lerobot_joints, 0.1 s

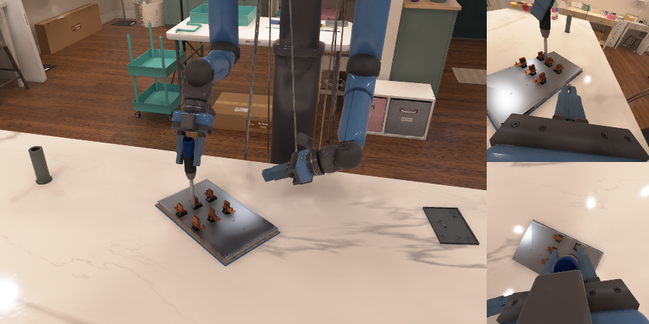R joints -4 -11 115 -2 -73 4, 479 -195 176, 51 0 -86, 0 -100 0, 35. L joints -3 -4 76 68 -80 74, 379 -5 98, 0 -91 -41, -100 0 0, 3. Torso joints 785. Camera 1369 166 747, -83 -20 -52, -24 97 0
{"right_j1.pos": -4.0, "right_j2.pos": -10.9, "right_j3.pos": 115.0, "right_j4.pos": -2.0, "right_j5.pos": -73.2, "right_j6.pos": 4.0, "right_grip.pos": 37, "left_j1.pos": -3.5, "left_j2.pos": -4.2, "left_j3.pos": 75.8, "left_j4.pos": 68.0, "left_j5.pos": -79.7, "left_j6.pos": 74.3, "left_grip.pos": 3, "t1.pos": 785.1}

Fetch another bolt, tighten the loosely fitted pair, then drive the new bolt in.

{"right_j1.pos": -4.5, "right_j2.pos": -10.7, "right_j3.pos": 115.5, "right_j4.pos": -2.6, "right_j5.pos": -74.1, "right_j6.pos": 4.3, "right_grip.pos": 0, "left_j1.pos": -3.5, "left_j2.pos": -4.3, "left_j3.pos": 75.9, "left_j4.pos": 68.0, "left_j5.pos": -79.7, "left_j6.pos": 74.3, "left_grip.pos": 6, "t1.pos": 785.1}
